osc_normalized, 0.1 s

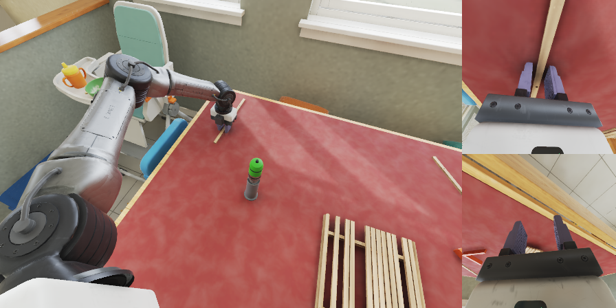R 330 -421 127, 0 -1 -100, -98 20 0, 50. L 489 592 13, 0 0 -100, 54 -84 0, 25. Base. Head 58 54. Camera 198 62 646, 31 50 -81, 85 -52 0

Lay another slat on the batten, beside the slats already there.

[0.000, 0.000, 0.000, 0.000, 0.000, 0.000, -0.06, 0.000, 0.000, 0.000, 0.000, 0.000, 0.000, 1.00, 0.000, 0.000, 0.000, 0.000, 0.000]
